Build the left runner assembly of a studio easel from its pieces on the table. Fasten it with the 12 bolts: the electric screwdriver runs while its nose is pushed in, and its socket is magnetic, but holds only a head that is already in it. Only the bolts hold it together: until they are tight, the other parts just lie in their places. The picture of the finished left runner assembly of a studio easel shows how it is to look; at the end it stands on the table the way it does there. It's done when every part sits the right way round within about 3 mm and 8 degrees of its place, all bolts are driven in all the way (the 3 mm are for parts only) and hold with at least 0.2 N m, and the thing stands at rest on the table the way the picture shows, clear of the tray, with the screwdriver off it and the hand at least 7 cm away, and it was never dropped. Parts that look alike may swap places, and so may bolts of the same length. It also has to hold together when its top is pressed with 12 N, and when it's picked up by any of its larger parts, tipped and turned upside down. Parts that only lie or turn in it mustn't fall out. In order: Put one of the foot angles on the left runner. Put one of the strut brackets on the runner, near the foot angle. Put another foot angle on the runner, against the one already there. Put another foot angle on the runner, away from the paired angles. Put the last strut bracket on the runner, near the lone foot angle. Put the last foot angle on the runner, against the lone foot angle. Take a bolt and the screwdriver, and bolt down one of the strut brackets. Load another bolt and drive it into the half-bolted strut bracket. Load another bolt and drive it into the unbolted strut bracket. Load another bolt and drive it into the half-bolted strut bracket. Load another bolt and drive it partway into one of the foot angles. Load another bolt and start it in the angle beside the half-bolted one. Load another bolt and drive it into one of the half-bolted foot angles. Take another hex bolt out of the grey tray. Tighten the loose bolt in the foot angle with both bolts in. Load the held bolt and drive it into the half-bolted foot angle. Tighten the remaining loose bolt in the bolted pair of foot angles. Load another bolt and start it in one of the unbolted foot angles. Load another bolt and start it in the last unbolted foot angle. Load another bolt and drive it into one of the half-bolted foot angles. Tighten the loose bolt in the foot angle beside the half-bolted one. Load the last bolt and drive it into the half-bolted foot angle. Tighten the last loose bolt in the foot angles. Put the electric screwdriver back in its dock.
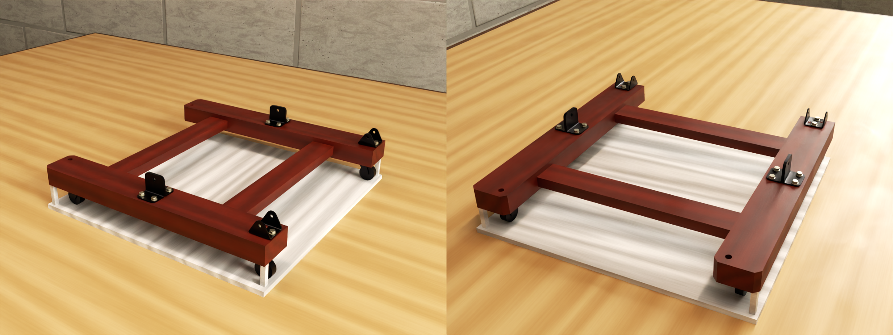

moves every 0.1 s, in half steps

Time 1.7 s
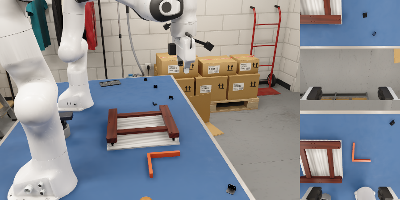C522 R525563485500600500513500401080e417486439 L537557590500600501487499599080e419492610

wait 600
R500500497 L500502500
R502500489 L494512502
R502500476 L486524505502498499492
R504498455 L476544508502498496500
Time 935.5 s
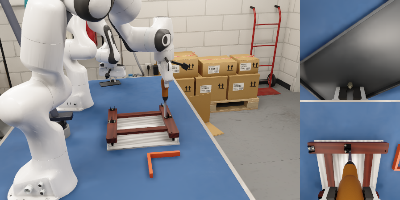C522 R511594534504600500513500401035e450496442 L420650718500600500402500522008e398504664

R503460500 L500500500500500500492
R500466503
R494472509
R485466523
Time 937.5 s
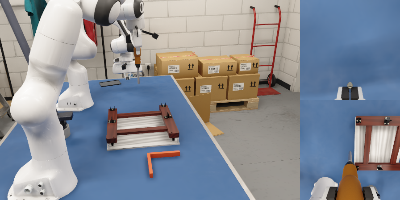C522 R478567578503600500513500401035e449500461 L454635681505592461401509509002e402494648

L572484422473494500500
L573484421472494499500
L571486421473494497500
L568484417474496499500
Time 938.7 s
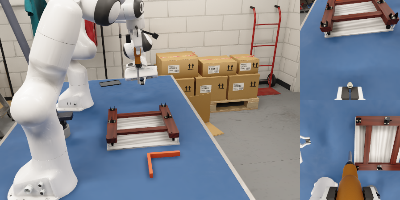C522 R478567578503600500513500401035e449500461 L479625622510558419401508493002e410495645

L495480399474496502500
L497480398474496502500
L498480397474498502500
L499480394472498503500
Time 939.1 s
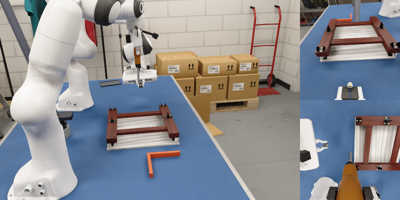C522 R478567578503600500513500401035e449500461 L479621603511545411401505490002e412495644

L499480394472498503500e517516523
L497484402474498502500
L499486414478498501500
L499490438484498502500
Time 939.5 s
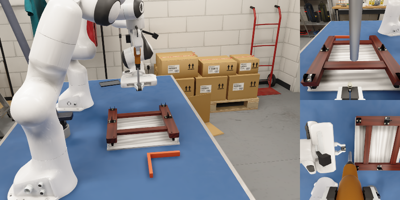C522 R478567578503600500513500401035e449500461 L478617581512527405401501488002e416499648

L500494463490498500500
L501498484
hold
hold
L500500500
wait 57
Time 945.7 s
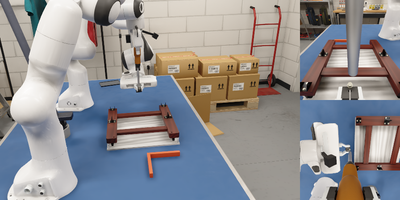C522 R478567578503600500513500401035e449500461 L478617578513525404401501487002e418501650

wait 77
R500502500
R501506502
R501514502
R501518502e511508502
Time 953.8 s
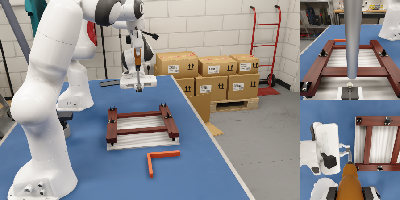C522 R478569578503600500513500401035e450500462 L478617578513525404401501487002e418501650

R501516502499500498500
R501512502
R500506503 L500498500
R500506500
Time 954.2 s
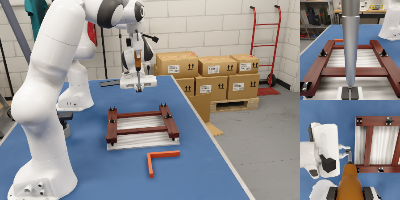C522 R478572578504600500513499401035e451502462 L478617578513525404401501487002e418501650

R500504500
R500504500
hold
R500504500
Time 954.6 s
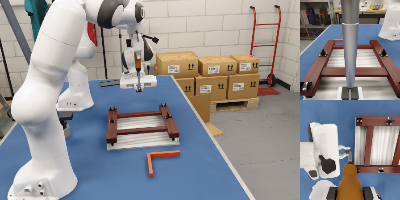C522 R478572579503600500513499401035e452502462 L478617578513525404401501487002e418501650

R500508500
R502512499
R502512499
R502512499
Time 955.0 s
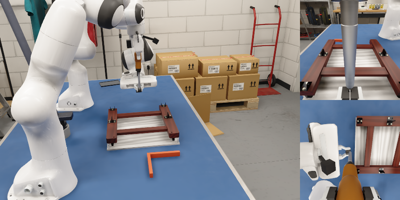C522 R479573579503600500513499401035e452502462 L478617578513525404401501487001e418501650

R500512500
L500496500497500500500
R500510500 L500496497487500500500
L500496497476500498500
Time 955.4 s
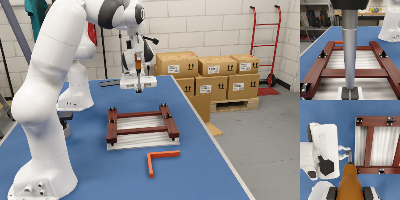C522 R479574579504600499513499401035e452502463 L478617578512519403401500487001e419502652

R500510500 L500496497469500495500
R500510500 L499496496466500495500
L499496496476500498500
hold
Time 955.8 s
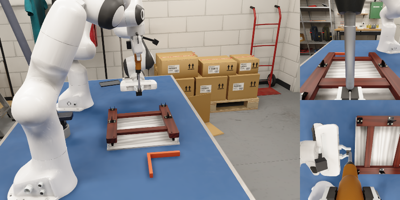C522 R478575579504600500513499401035e452502463 L478617577512500401401500488002e422514665

R502506499
R502504499
hold
R499504498
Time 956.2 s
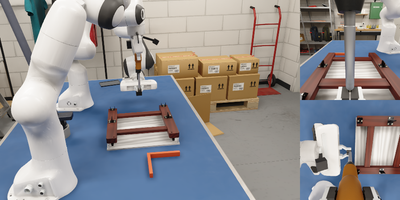C522 R479574579503600500513499401035e452502463 L478616577512500401401500488002e422514665

hold
hold
hold
R502506499
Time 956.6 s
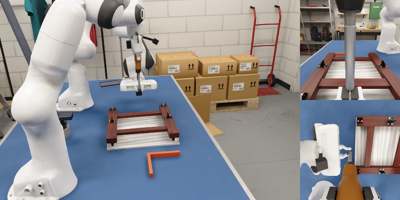C522 R478574579504600500513499401035e452502463 L478616577512500401401500488002e422514665

hold
hold
hold
hold
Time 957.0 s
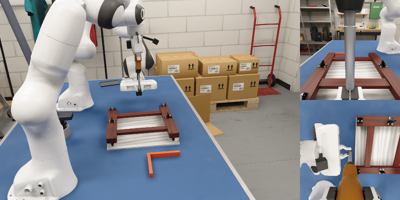C522 R479574579503600500513500401035e452502463 L478616577512500401401500488002e422514665

hold
hold
hold
hold
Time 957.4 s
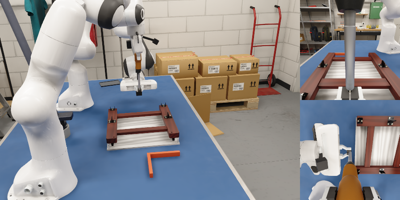C522 R479574579503600500513500401035e452502463 L478616577512500401401500488002e422514665

hold
hold
hold
hold
